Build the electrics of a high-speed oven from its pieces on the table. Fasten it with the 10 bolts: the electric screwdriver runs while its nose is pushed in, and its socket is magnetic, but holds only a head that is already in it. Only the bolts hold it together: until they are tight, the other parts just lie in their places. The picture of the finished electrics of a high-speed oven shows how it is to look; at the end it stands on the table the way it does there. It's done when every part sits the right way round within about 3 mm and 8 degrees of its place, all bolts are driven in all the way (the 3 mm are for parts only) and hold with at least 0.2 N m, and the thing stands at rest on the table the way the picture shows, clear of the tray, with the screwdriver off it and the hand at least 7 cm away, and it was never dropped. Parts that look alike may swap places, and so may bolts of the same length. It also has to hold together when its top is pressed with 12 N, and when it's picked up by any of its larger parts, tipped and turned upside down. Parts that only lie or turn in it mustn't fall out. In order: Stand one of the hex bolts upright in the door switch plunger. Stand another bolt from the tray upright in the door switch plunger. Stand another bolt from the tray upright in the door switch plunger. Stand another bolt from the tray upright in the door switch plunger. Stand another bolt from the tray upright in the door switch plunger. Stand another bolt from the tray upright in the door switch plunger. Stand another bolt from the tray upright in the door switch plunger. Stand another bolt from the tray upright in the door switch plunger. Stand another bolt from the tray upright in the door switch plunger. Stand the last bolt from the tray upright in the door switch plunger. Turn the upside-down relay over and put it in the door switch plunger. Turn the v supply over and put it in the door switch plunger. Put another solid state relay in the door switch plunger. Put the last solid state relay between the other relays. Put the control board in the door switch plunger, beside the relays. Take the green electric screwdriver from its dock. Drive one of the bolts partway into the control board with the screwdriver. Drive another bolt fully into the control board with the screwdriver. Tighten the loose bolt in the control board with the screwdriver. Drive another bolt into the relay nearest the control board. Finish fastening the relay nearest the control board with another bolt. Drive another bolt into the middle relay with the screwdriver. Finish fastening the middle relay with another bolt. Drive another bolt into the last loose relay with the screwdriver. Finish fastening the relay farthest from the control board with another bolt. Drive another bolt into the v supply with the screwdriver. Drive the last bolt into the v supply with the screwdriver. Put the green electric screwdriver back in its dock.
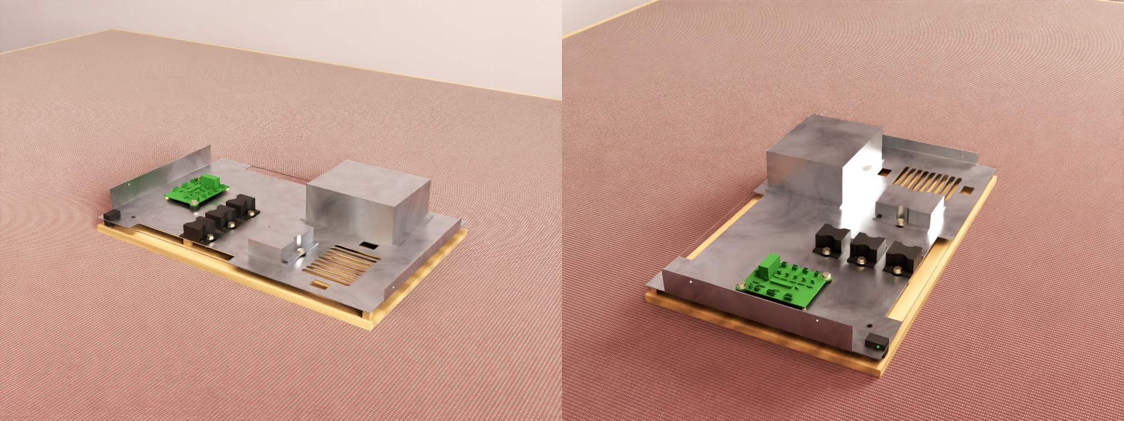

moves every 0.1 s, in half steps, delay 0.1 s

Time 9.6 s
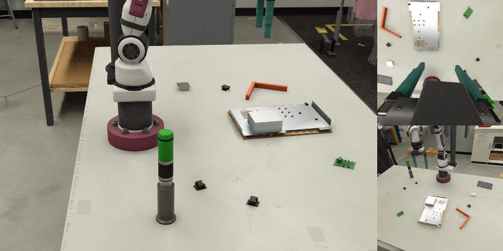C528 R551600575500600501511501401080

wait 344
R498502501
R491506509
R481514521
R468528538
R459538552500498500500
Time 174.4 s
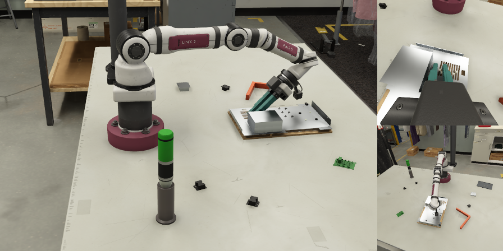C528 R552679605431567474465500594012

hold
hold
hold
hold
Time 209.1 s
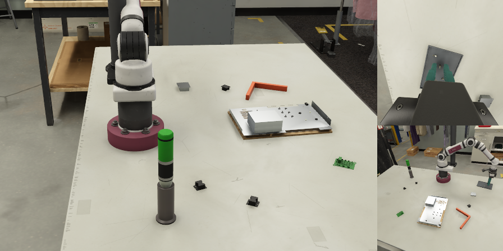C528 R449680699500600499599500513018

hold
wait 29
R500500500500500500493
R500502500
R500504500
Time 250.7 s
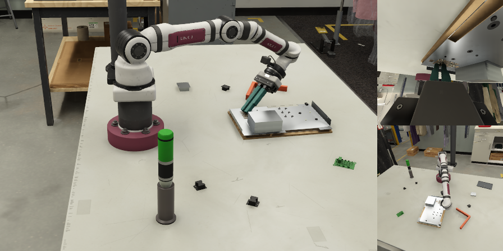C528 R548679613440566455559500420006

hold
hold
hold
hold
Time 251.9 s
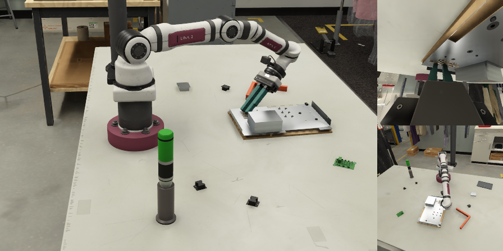C528 R548679614440567456559500420012

hold
hold
hold
hold
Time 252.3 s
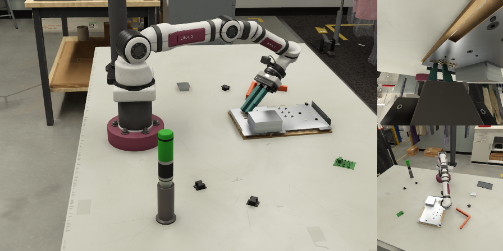C528 R548679614440567456559500420012

hold
hold
hold
hold
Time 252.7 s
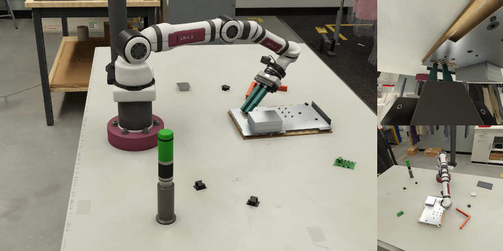C528 R548679614440567456559500420012

hold
hold
hold
hold
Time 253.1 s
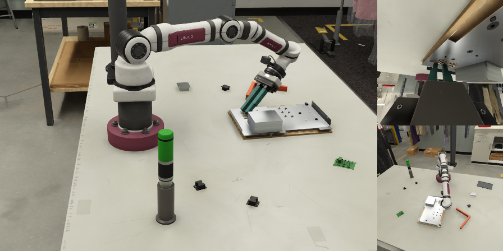C528 R548679614440567456559500420012

hold
hold
hold
hold
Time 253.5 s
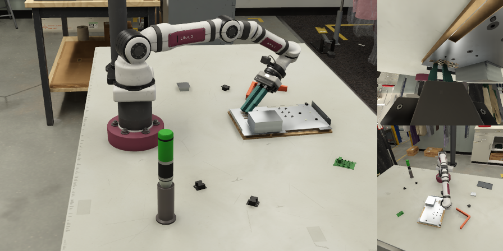C528 R548679614440567456559500420012

hold
hold
hold
hold
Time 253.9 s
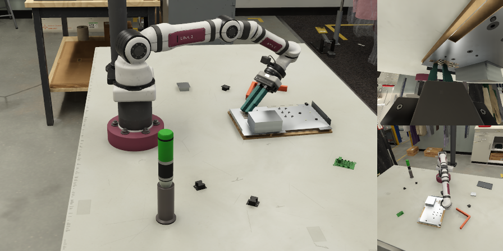C528 R548679614440567456559500420012

hold
R500498500
R500494500
R497486504
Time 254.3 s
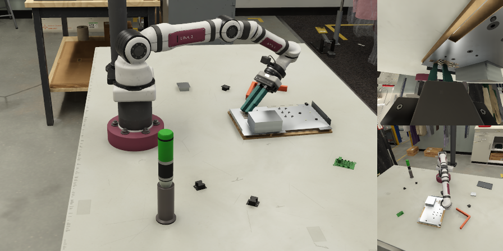C528 R548679614440567456559500420012

R494478510
R485474523498502496500
R473478536496504493500
R466484548496508488500
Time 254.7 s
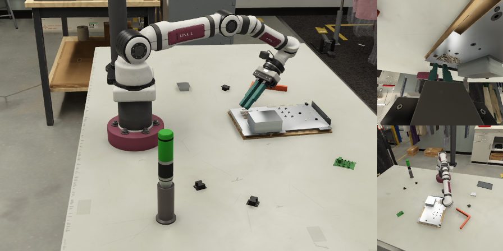C528 R546674617441568456559498419012

R460490558497512486500
R455494563497514481500
R451494567496514479500
R445494568498514479500
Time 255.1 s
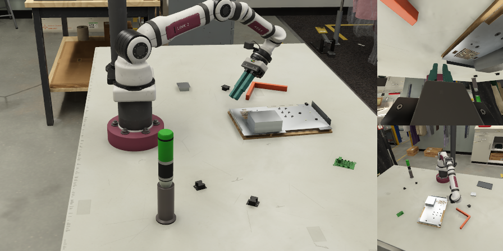C528 R537672630447573458551488415012

R441496565500516478506
R436496564503516479500
R433498563503516479500
R428498561504516478500
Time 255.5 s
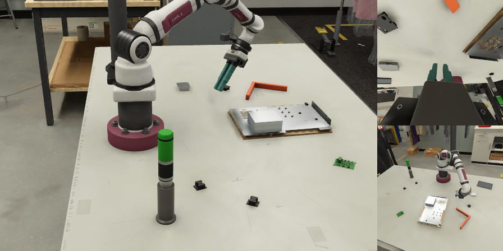C528 R523671644455581463539480410018

R420496558506518477500
R415496554506518477500
R414498548506518477500
R414500548509518478500
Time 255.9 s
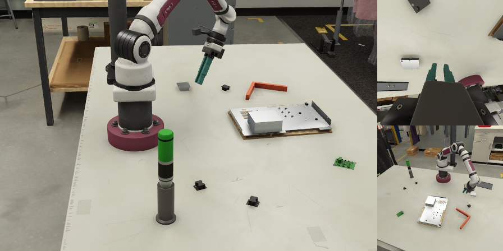C528 R506671656467590470524477406018

R416502547512516479500
R416504551512516479500
R417506557512516480500
R421508557513516482500
